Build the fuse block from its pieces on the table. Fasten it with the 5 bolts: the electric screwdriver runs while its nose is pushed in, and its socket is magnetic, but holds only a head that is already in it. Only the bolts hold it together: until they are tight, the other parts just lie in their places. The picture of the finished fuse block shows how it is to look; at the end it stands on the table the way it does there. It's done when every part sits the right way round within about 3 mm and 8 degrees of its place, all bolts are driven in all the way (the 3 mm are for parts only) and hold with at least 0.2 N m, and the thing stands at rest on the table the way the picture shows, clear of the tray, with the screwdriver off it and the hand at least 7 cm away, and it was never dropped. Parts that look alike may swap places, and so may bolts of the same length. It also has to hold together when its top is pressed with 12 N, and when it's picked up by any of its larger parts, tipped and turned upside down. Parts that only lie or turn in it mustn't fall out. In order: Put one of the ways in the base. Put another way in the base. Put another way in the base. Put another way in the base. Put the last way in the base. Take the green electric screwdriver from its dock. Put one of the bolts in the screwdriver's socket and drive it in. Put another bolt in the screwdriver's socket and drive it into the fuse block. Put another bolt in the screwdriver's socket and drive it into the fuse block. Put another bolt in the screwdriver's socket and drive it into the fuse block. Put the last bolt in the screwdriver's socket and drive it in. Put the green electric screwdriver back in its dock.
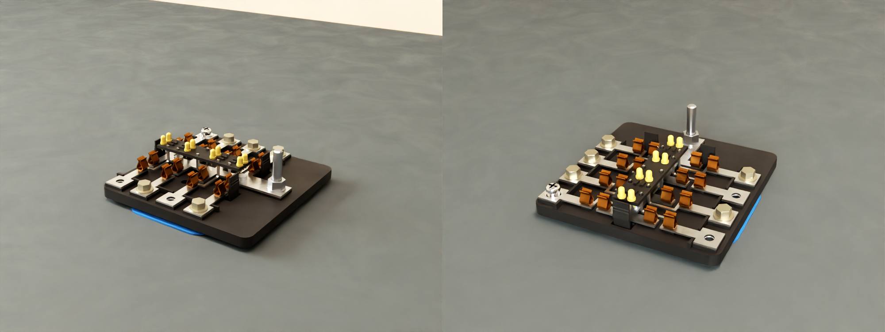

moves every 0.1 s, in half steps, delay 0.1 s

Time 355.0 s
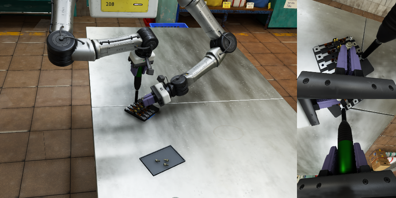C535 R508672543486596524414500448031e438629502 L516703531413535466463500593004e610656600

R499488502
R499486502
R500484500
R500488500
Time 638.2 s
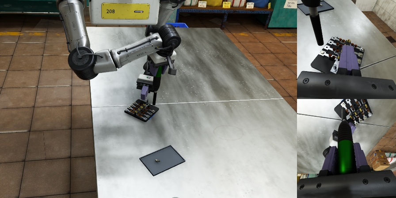C535 R527661529486596523414501448031e458643504 L516698536478527406403500523000e529670660

hold
L500498503
hold
L500500500
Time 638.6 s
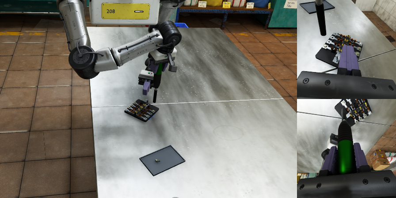C535 R527659529486596523414501448031e459642503 L517697542478527406403500523000e532667665

Re497490493 Le493500500
hold
hold
hold
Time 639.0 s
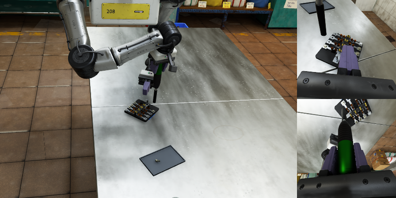C535 R527659529486596523414500448031e459641502 L517697542477527406403500523000e531667665

hold
hold
hold
hold
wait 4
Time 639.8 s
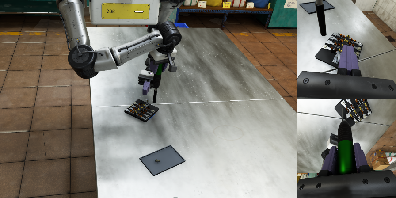C535 R527659529486596523414501448031e459641502 L517697542477527406403500523000e531667665

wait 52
R501490498
R500480497e499478487
R487468491e486454471
R471460479e467434457
R451460466e442418450 L507498497
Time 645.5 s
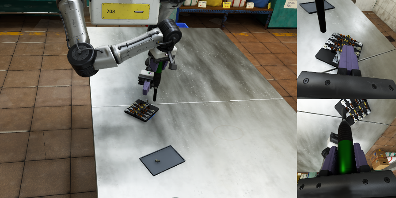C535 R527656528486596523414501448031e458637500 L517697542478527406403500523000e531667665

R435462454e422406448 L518494498
R426466448e408398453 L540486499506504499500
R423468446e406394463 L559480495512510496514
R423468446e408394474 L570476476522518493509
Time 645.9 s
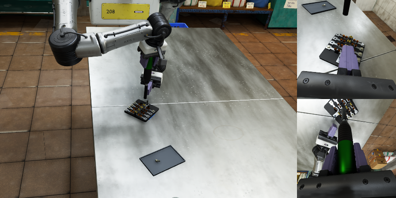C535 R513648519487596523414501448031e439613488 L523695542476529408403500525000e534667665

R426468445e412420487 L573478451530524489500
R432470450 L560482425535528485500e540580381
R441476456 L544488409540530482500
R456484469 L527496399542534478500
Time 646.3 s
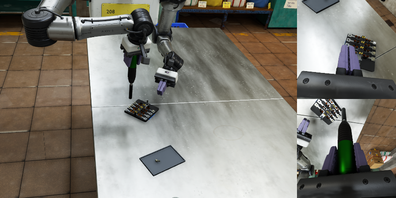C535 R500642510487596524414501448031e425603487 L535691533465547419408500539006e539677651

R473488479 L518500398543536474500
R488492489 L515500398543538469500
L514498397543538467500
L510498395541540463500e609470296
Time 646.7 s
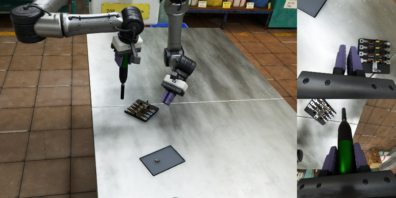C535 R493640505487596523414501448031e418601487 L539691513459574446421500561008e557689613

L510498395538540460500e619438303
L512500396534540458500e605414315
L506502397530538457500e569400326
L495510399526536460500e537396340
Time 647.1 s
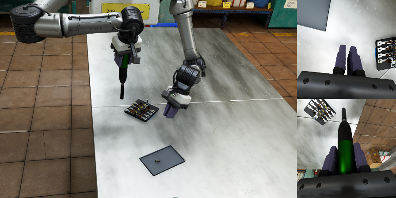C535 R493640505486596523414501448031e418601487 L542691489475595483444500583008e581673564

L487516400522534459500e506394353
L479522402518532461500e471402367
L470524403514528466500
R498498499 L464526416510524472500
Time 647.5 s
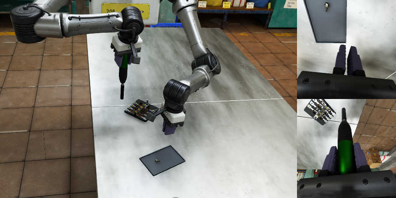C535 R493640505486596523414500448031e418602487 L540694471499600500462500592008e580657542

L461526431505518479500
L470522452501512488500
L479516468
L487510484
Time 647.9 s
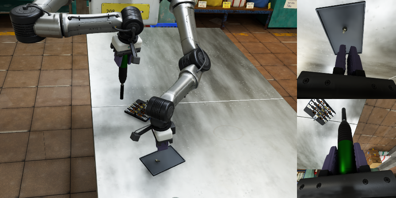C535 R493640505486596523414500448031e418602487 L534699456516599504473500596008e564647527

hold
hold
hold
L498500499500500500500
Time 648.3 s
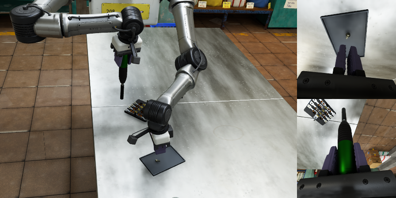C535 R493640505486596523414501448031e418602487 L533700454515599504474500597008e561646526

L498500499
hold
hold
hold
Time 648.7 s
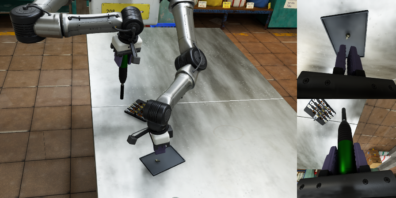C535 R493640505486596523414501448031e418602487 L533700454516599504474500597008e560646526

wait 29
L504506501500502500500
L515528503500506500500
L524548504503510500500
L521552505
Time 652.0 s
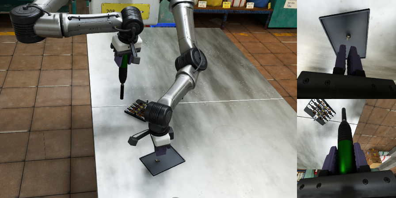C535 R493640505486596523414501448031e418602487 L535703454516599503477500597008e561646526

L510544502500504500500
L502534501
L500526500500502500492
hold
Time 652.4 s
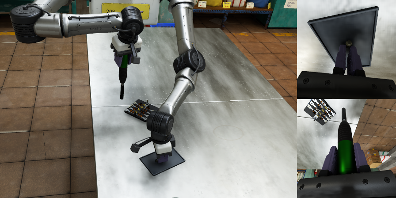C535 R493640505486596523414501448031e418602487 L537712455516599504480499598008e559648527

hold
hold
hold
hold
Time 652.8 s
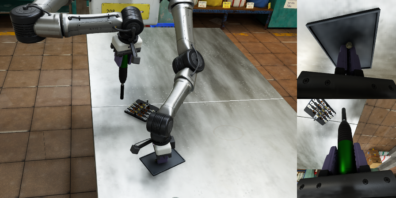C535 R493640505486596523414501448031e418602487 L537713455516599504480499598004e558648527

hold
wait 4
Le516476487
hold
hold
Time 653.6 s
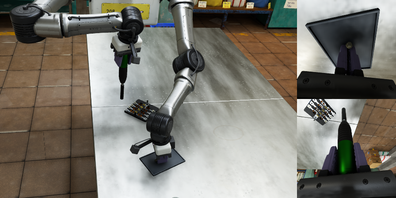C535 R493640505486596523414501448031e418602487 L537713455516599504480500598004e560645525

hold
hold
hold
hold
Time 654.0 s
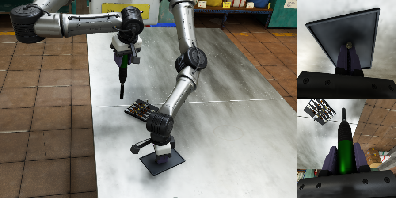C535 R493640505486596523414501448031e418602487 L537713455516599504480499598004e561645525

hold
hold
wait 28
L500492500
L500478500
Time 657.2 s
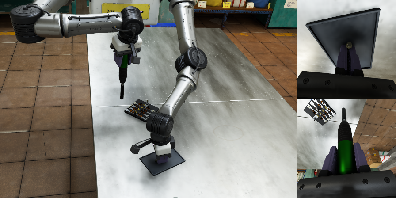C535 R493640505486596523414501448031e418602487 L537713455516599504480499598004e560645525

L499458504498500506500
L496442509497500515500
L484438533493502534500
L470442557490506552500
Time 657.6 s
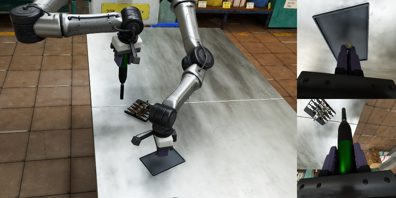C535 R493640505486596523414501448031e418602487 L535702457505600501481500598004e572645528

L459458579490508566500
L453470587490508576500
L451480590490508584500
L451482590489508585500e542574618
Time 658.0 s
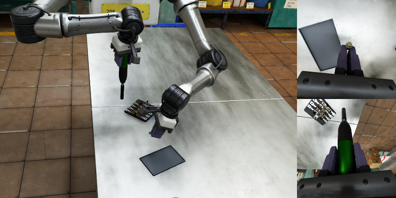C535 R493640505486596523414501448031e418602487 L527695472463593495486500599004e586653541

R510494497 L450484592490508584500
R522490493 L451486590492506577500
R545480488 L456488579495506563500
R566474483e562468495 L463490567497504549500
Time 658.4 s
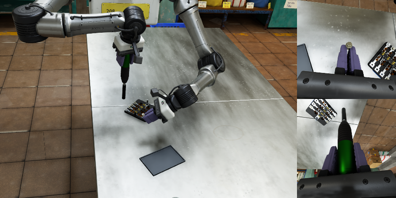C535 R497638504486596524414500448031e423600487 L517691492417555493492500600004e592669568

R577478478498498499500e571454496 L472492546498502530500e488530552
R573490476 L481494531499502519500
R550508484498500499500 L490498515
R523518492
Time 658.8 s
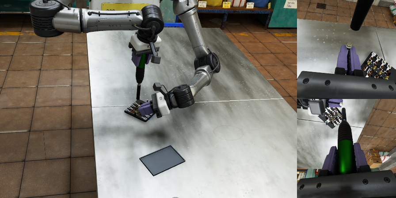C535 R511636500486596523415500448031e436595486 L512690499409541494493500600004e590674576

R504518498
hold
L500500500
hold
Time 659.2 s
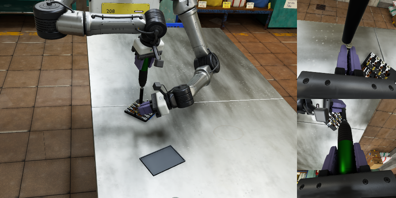C535 R512639500487596523415501448031e437596486 L512690500409541494493500600004e590674576

hold
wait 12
R499500502
R493506507
R489514512
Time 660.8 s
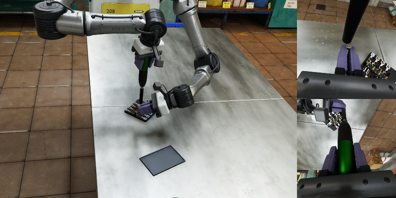C535 R512639500487596523415501448031e436597486 L512690500409541494493500600004e590674576

R491518509
R498516503
R500510500 L500498500
hold
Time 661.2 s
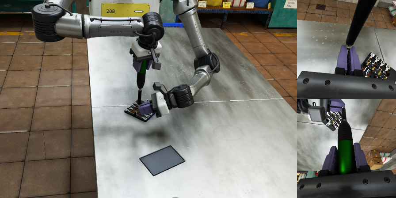C535 R510642501487596523415501448031e435599486 L512690500409541494493500600004e590674576

hold
hold
Re500508500
hold
hold
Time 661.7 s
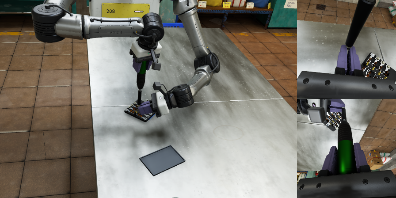C535 R510643501487596523415501448031e435600486 L512690500409541494493500600004e590674575

hold
hold
hold
hold
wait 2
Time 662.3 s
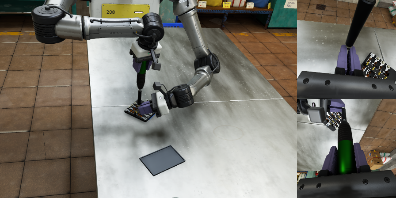C535 R510643502487596523415501448031e435600486 L512690500409541494493500600004e590674575

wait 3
R500498500
hold
R500500500
R500502500
R500506500
R500506500
R500508500
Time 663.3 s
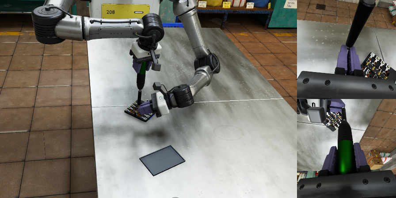C535 R510643502487596523415501448031e435601486 L512690500409542494493499600004e590674576

R500508500
hold
hold
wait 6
Re502544504
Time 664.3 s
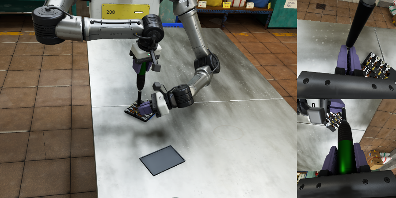C535 R510644502487596523415500448031e435601486 L512690500409542494493500600004e590674575

hold
hold
R500506500
hold
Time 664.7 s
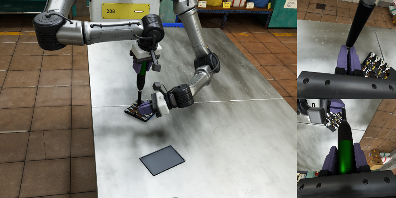C535 R510644502486596523415500448031e435606487 L512690500409542494493500600004e590674576

hold
hold
hold
hold
